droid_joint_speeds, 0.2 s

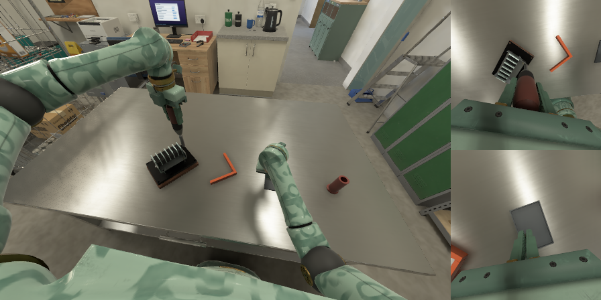R joints 26 -5 -24 88 26 -117 70, 508 -123 51, 30 -18 -94, -17 -98 13, 4. L joints 95 45 -84 90 129 -118 64, 524 262 293, 0 1 -100, -35 -94 -1, 37. Torso joints 353. Base. Head 10 50. Camera 137 14 625, 63 11 -77, 17 -98 0

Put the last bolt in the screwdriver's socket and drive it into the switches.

[-0.06, 0.37, -0.74, 0.28, -0.12, 0.26, -0.52, 0.95, 0.11, -0.17, -0.13, 0.48, 0.06, 0.11, 0.61, 0.75, 0.006, 0.000, 0.000, 0.00, 0.00, 0.00]
